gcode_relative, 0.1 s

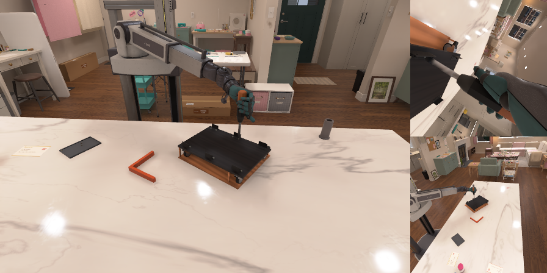R 637 611 203, 94 -19 -29, 18 98 -8, 0, tips 65 96 78, 21 41 87, 5 33 79, -11 31 73, -28 39 72. Base. Camera 1411 545 573, -85 -8 -52, -9 100 -1

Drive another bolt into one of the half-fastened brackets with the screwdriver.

G91 G1 X1.3 Y1.2 Z-0.8
